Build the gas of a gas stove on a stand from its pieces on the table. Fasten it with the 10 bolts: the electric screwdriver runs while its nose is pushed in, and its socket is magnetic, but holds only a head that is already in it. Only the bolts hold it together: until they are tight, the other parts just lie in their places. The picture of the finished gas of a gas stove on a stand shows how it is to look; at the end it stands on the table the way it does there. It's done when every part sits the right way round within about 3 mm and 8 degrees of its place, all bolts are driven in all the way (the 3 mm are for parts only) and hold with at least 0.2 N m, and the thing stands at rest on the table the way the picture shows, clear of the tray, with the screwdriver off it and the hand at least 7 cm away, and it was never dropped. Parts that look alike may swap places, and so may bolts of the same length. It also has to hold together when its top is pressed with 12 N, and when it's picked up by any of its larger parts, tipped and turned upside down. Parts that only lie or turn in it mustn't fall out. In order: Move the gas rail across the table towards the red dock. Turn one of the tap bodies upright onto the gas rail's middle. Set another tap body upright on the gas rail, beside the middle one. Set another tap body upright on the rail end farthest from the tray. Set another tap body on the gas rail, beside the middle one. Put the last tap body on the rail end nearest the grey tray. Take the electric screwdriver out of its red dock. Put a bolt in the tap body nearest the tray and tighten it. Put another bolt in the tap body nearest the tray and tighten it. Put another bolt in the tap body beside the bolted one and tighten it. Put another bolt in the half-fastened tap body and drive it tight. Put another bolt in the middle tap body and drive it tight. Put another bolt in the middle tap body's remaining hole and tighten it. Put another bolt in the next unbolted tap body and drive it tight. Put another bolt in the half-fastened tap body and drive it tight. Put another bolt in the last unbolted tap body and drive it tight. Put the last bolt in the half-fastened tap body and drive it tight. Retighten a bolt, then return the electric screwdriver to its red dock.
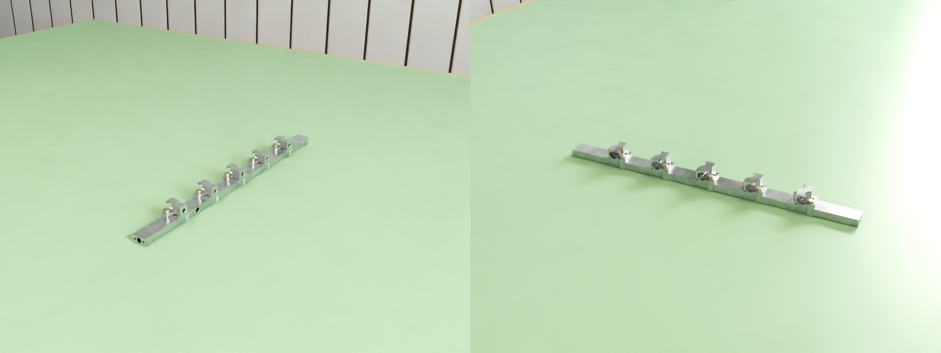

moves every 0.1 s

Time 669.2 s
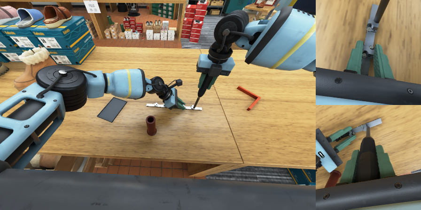C553 R551581336499600498598501478028e607531284 L538620338574567495493501400019e438551302

R500507500
R500507500
hold
hold
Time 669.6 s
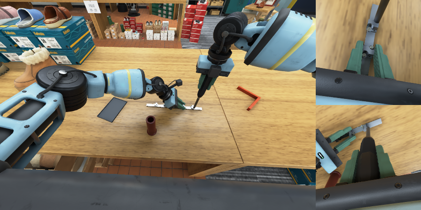C553 R551582336499600498598500478028e607532284 L538620338574567495493501400019e438551303

R500506500
R500507500
hold
hold
